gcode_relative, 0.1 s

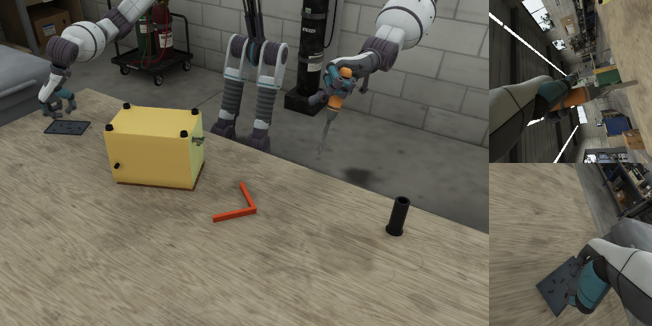R 698 -398 64, -26 14 -96, 68 -67 -28, 2, tips 24 41 133, 27 74 135, 8 54 93. L 702 653 395, 88 45 -18, -48 83 -29, 0, tips 83 -118 98, 31 -47 99, 8 -46 85. Base. Camera 1609 871 856, -71 -39 -58, -48 88 0

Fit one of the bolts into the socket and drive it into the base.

T1 G91 G1 X-2.0 Y4.2 Z-2.4 A-2.4 B-3.4 C-6.1 S2.6
T2 G91 G1 X1.9 Y-23.4 Z0.2 A-0.7 B-1.0 C0.4 S0.0
